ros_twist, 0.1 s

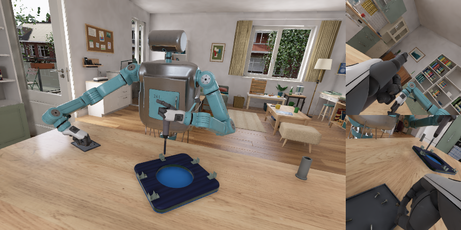R 457 -327 21, -26 1 -96, -10 99 3, 0, tips 18 40 106, 19 52 108, 6 44 67. L 391 62 280, -34 -94 9, -94 34 -4, 0, tips 65 -95 80, 21 -33 66, 4 -30 62. Base. Camera 1108 356 497, -91 -27 -30, -31 95 7

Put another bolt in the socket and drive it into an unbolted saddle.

right_twist: {linear: {x: 0.001, y: 0.000, z: 0.009}, angular: {x: 0.00, y: 0.00, z: 0.00}}
right_gripper: {position: 0.000}
right_thumb: {thumb_x: 0.000, thumb_y: 0.000, thumb_z: 0.000}
right_index: {index_x: 0.000, index_y: 0.000, index_z: 0.000}
right_middle: {middle_x: 0.000, middle_y: 0.000, middle_z: 0.000}
left_twist: {linear: {x: 0.002, y: 0.000, z: 0.005}, angular: {x: 0.00, y: 0.00, z: 0.00}}
left_gripper: {position: 0.000}
left_thumb: {thumb_x: 0.000, thumb_y: 0.000, thumb_z: 0.000}
left_index: {index_x: 0.000, index_y: 0.000, index_z: 0.000}
left_middle: {middle_x: 0.000, middle_y: 0.000, middle_z: 0.000}
cmd_vel: {linear: {x: 0.000, y: 0.000}, angular: {z: 0.00}}
